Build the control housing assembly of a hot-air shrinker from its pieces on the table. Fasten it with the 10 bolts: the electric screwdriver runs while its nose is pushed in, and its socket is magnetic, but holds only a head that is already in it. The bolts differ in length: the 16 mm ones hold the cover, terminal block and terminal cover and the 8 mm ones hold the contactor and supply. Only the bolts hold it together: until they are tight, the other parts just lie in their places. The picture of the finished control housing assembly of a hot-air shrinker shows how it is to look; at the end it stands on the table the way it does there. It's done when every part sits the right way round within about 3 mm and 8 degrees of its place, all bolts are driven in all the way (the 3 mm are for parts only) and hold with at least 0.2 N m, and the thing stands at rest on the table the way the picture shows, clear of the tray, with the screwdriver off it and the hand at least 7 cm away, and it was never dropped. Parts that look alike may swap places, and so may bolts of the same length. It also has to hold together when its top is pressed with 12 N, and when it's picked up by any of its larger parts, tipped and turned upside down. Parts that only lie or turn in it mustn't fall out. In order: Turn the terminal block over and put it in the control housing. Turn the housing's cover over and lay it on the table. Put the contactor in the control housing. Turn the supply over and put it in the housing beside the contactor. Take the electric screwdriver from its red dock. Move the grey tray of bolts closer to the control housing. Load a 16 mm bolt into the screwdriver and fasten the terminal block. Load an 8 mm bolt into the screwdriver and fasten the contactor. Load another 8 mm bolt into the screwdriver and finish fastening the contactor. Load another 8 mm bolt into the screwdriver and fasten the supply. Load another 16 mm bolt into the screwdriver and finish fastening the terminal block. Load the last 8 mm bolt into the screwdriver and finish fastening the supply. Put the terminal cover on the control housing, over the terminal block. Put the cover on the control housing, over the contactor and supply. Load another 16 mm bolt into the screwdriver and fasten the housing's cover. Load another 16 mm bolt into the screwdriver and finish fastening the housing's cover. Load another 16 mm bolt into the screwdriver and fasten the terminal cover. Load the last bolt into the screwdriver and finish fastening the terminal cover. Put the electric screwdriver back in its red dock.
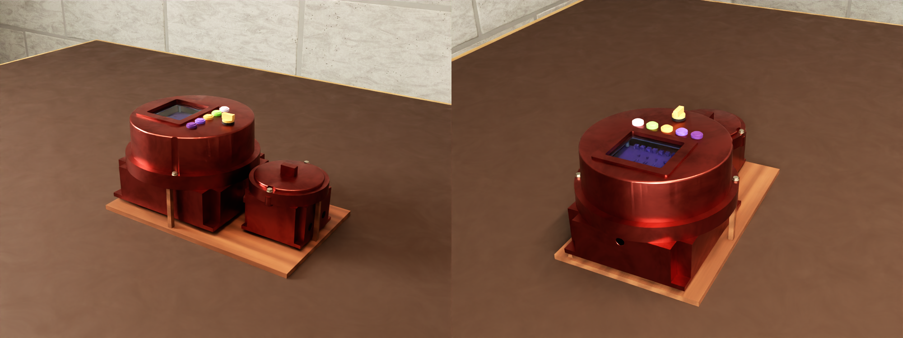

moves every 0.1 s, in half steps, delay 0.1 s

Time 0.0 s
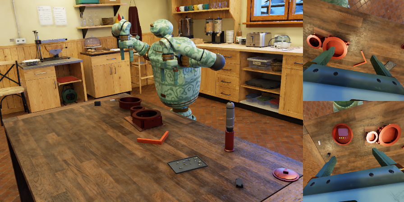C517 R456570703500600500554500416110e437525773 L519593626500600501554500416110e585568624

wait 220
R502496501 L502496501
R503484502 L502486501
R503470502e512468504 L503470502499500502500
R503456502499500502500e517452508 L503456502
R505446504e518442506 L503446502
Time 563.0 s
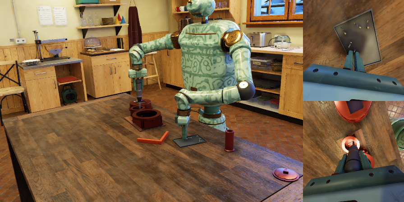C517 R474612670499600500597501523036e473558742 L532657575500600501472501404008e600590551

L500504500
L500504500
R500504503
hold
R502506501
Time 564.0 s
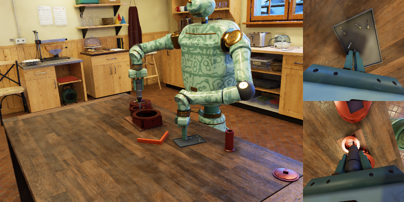C517 R474613670499600500597501523036e473558742 L532658575500600501472501404008e600591552

hold
hold
hold
hold
R503504500
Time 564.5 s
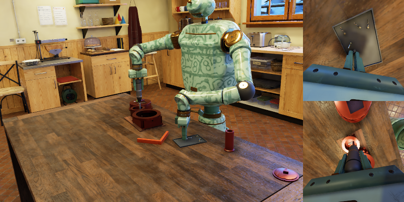C517 R474613670499600500597501523036e473558743 L532658575500600501472501404008e600591552

hold
hold
hold
R500504503
hold
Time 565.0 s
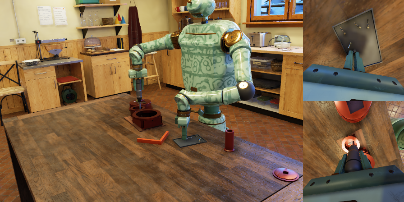C517 R474613670499600500597501523036e473558742 L532658575500600501472501404008e600591552

R500504503
R500504500
hold
R501504498
hold
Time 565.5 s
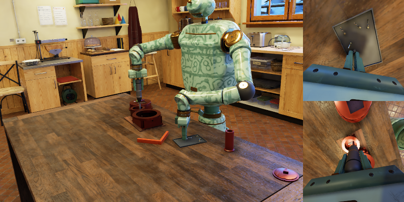C517 R473613670500600500597501523036e473558742 L532658575500600501472501404008e600591552

hold
hold
R502502501
hold
hold
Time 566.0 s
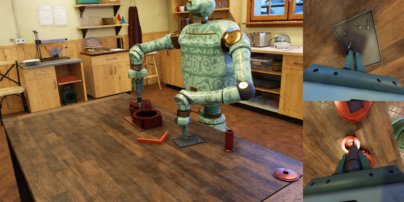C517 R473613670499600500597501523036e473558742 L532658575500600501472501404008e600591552

hold
R502504501
R502506501 L500500500
R502508501 L502498501
hold
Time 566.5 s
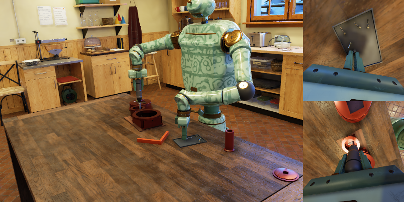C517 R473613670499600500597501523036e473558742 L532658575500600501472501404008e600591552

R503506500
hold
hold
hold
hold
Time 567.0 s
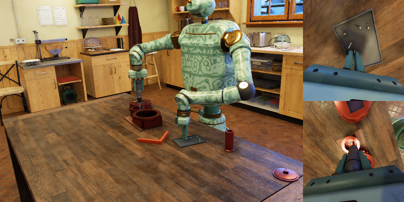C517 R474613670499600500597501523036e473559742 L533657575500600501471501404008e600591552

hold
R502504501
hold
L500500500500500500493
hold
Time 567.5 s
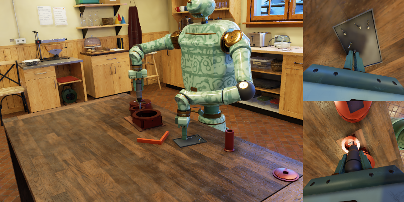C517 R474613670499600500597501523036e473559742 L533657575500600501471501404008e600591552

hold
hold
R502504501
hold
R502506501
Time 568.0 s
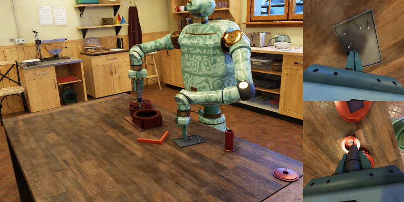C517 R474614670499600500597501523036e473559742 L533658575500600501472501404002e600591552

hold
hold
hold
hold
hold
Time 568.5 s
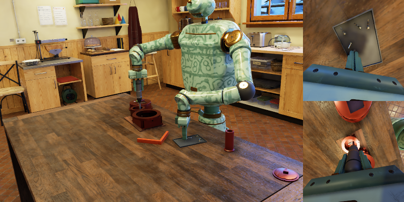C517 R474614670499600500597501523036e473559742 L533658575500600501471501404002e600591552

hold
R502506501
hold
hold
hold
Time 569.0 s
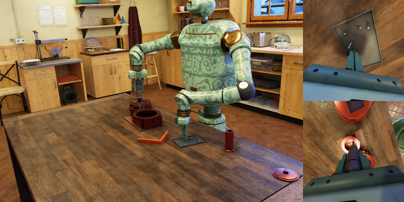C517 R474614670499600500597501523036e473559742 L533658575500600501471501404002e600591552

hold
hold
hold
hold
hold
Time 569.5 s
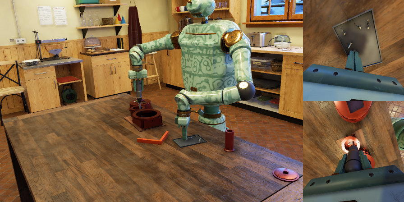C517 R474614670499600500597501523036e473559742 L533658575500600501471501404002e600591552

hold
hold
hold
hold
hold
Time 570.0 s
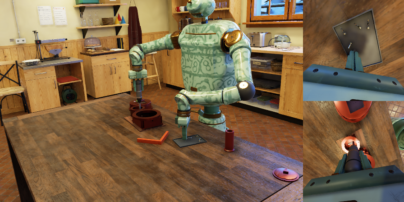C517 R474614670499600500597501523036e473559742 L533658575500600501472501404002e600591552

hold
hold
hold
hold
hold
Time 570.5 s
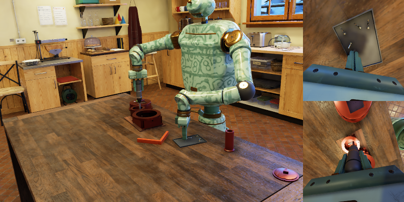C517 R474614670499600500597501523036e473559742 L533658575500600501471501404002e600591552

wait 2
R502502501 L500492500
R502496501 L500480500
R502488501 L498470503500488500500
R504484501 L496464509498472499500
R503464500 L492464517500452500500
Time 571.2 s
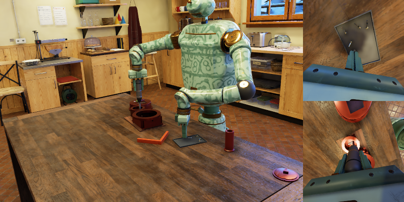C517 R473613670499600500597501523036e473558742 L532653576500600501478501403002e599589550

R503444500 L490466523501432498500
R502430494 L489468527505420494500
R504424488 L491472528508420486500
R515438474e486474472 L492476527513424480500
R527462458 L493476525519430475500
